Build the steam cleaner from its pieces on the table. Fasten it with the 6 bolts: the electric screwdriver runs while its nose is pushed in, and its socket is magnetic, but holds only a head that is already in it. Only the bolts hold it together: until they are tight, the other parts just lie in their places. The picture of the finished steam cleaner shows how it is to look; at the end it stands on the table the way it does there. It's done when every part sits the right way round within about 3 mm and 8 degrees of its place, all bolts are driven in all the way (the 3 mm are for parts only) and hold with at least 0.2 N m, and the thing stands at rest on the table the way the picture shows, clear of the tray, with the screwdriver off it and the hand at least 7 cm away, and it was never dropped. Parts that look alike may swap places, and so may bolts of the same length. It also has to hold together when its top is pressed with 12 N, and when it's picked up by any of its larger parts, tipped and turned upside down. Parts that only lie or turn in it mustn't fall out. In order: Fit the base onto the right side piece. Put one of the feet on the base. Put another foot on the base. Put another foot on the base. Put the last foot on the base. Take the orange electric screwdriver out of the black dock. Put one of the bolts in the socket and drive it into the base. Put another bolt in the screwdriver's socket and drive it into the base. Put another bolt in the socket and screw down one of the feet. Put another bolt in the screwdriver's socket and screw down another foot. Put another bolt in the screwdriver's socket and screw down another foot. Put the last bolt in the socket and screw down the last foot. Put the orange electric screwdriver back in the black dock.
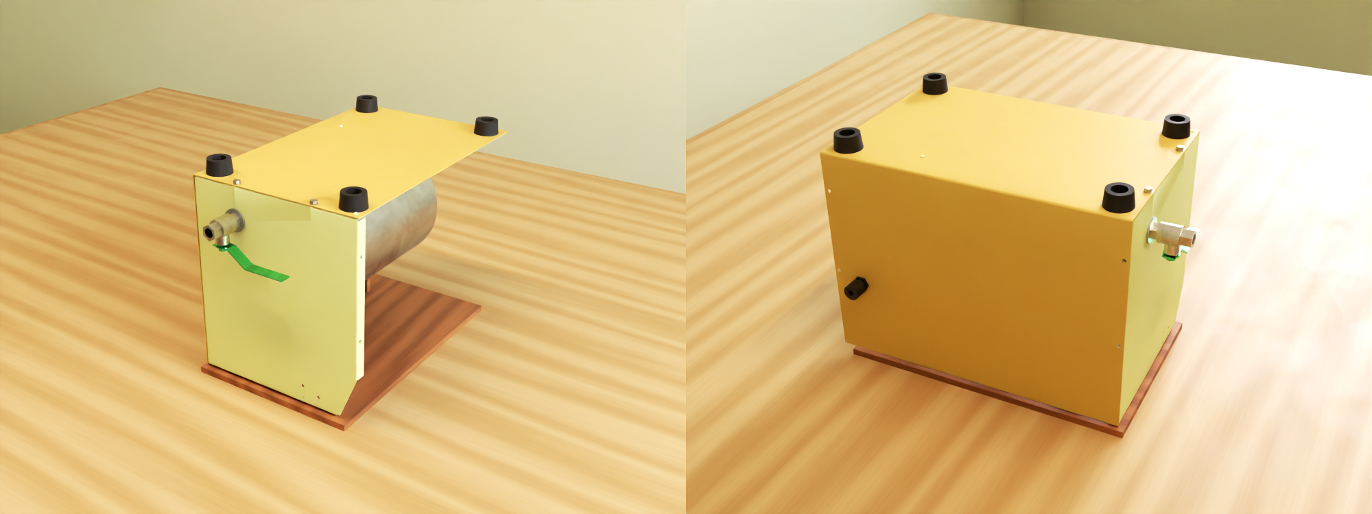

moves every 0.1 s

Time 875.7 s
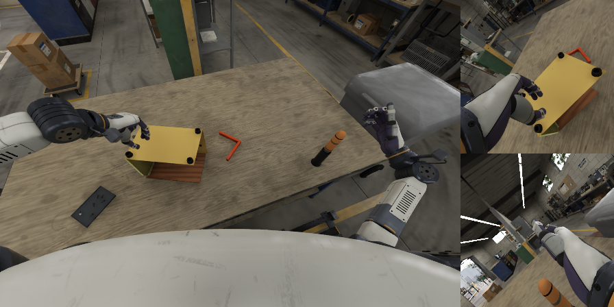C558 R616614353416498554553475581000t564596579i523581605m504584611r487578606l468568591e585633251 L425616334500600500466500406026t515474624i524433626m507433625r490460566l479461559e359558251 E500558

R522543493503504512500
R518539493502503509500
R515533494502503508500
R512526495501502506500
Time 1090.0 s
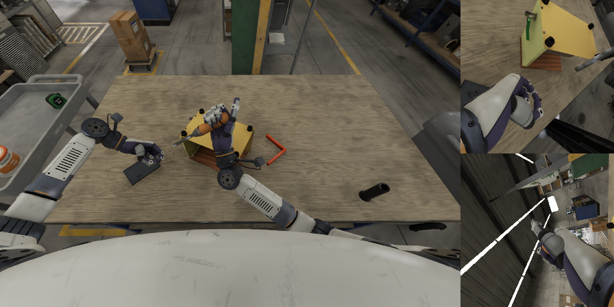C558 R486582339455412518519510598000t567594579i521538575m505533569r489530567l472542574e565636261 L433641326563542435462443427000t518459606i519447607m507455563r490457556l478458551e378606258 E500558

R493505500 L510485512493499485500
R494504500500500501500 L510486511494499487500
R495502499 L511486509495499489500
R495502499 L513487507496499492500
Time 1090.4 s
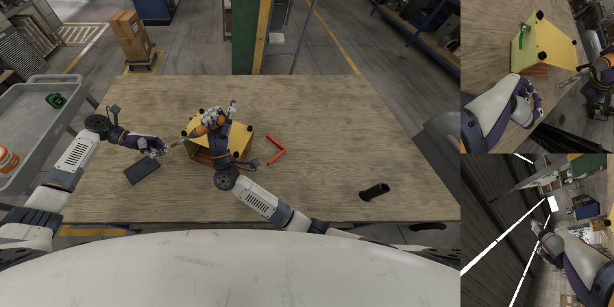C558 R483584339456412518519510598000t567594579i521538575m505533569r489530567l472542574e563636262 L438635330570525433453444431000t518459606i519447607m507455563r490457556l478458551e383609264 E500558

R496502499 L514488504
R497501499 L513490503499500498500
L508494501
R499499500
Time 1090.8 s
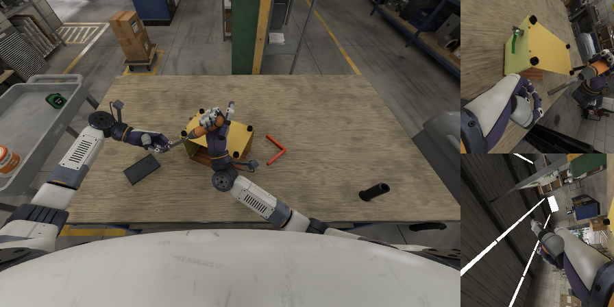C558 R482585339456412518519510598000t567594579i521538575m505533569r489530567l472542574e562636262 L442632332570522432452445432000t518459606i519447607m507455563r490457556l478458551e385610266 E500558

hold
hold
hold
L500500500
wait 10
L500499500503497500500
L500499501508495501500
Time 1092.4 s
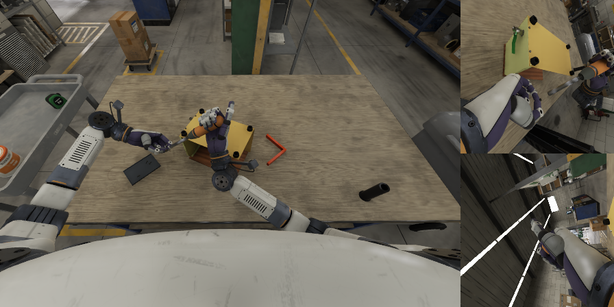C558 R482585339456412518519510598000t567594579i521538575m505533569r489530567l472542574e562636262 L442632331571522433452445432000t518459606i519447607m507455563r490457556l478458551e385610265 E500558

L500498500511492501500
L501497500513491501500
L501497500514490501500
L501498500514491502500
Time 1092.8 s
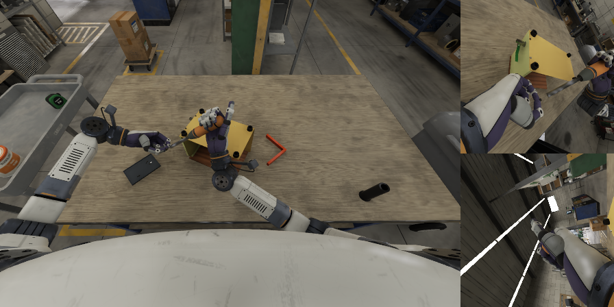C558 R482585339456412518519510598000t567594579i521538575m505533569r489530567l472542574e562636262 L442631333578534447463458417000t518459606i519447607m507455563r490457556l478458551e382610257 E500558

L502498499513491501500
L502498499512492501500
L501499500510493501500
L500500500509494501500
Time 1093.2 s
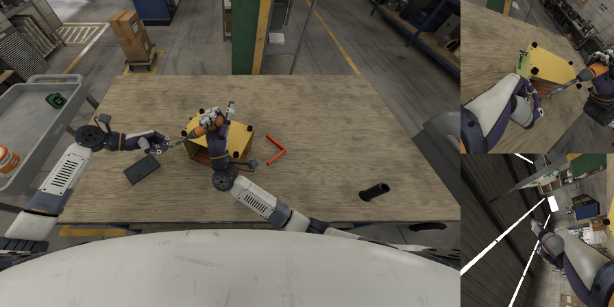C558 R482585339456412518519510598000t567594579i521538575m505533569r489530567l472542574e562636262 L443631333582544463473472408000t518459606i519447607m507455563r490457556l478458551e381611248 E500558

L501500500507495500500
L501499500505496500500
hold
L500500500501499500500
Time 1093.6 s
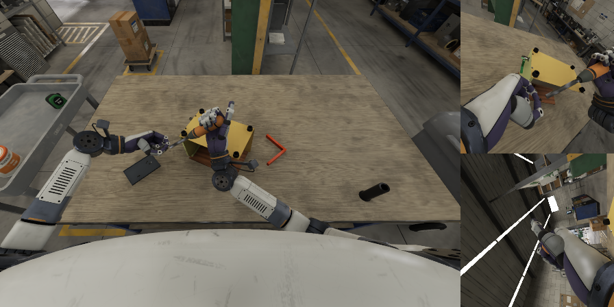C558 R482585339456412518519510598000t567594579i521538575m505533569r489530567l472542574e562636262 L443631334583547471478479405000t518459606i519447607m507455563r490457556l478458551e381612244 E500558

hold
hold
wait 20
Lt500495497
hold
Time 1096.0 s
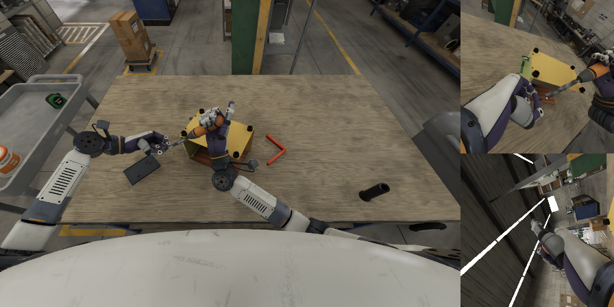C558 R482585339456412518519510598000t567594579i521538575m505533569r489530567l472542574e562636262 L443631334584547471478479405000t518459606i519447607m507455563r490457556l478458551e381612244 E500558

hold
hold
hold
L502498499
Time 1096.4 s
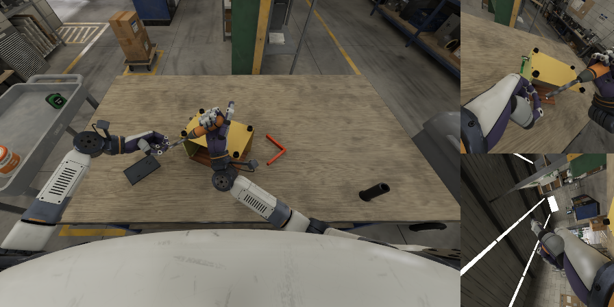C558 R482585339456412518519510598000t567594579i521538575m505533569r489530567l472542574e562636262 L443631334584547471478479405000t518459605i519447607m507455563r490457556l478458551e382612244 E500558

L505496500
L507495500501501501500
L507495500
L505497500
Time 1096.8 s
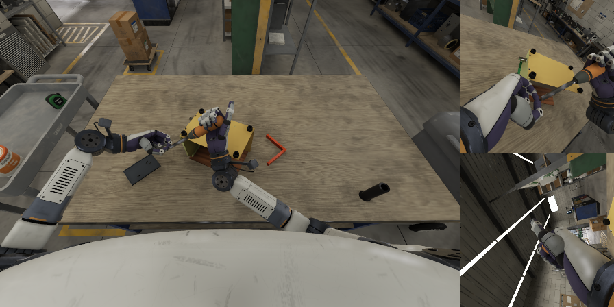C558 R482585339456412518519510598000t567594579i521538575m505533569r489530567l472542574e562636262 L446629334583547470478480405000t518459605i519447607m507455563r490457556l478458551e381612244 E500558

L503497500
L502498500
L502500500
L502501500
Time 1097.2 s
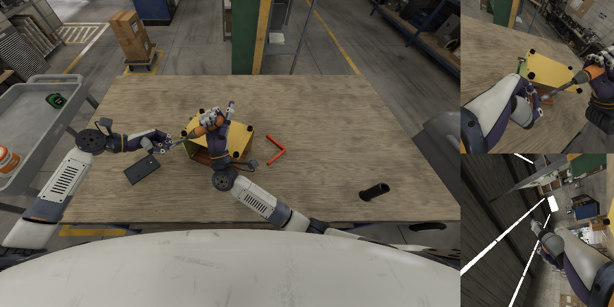C558 R482585339456412518519510598000t567594579i521538575m505533569r489530567l472542574e562636262 L446629334583548470478480405000t517459605i519447607m507455563r490457556l478458551e382612245 E500558

L503502500
hold
Lt502496498
L501500499
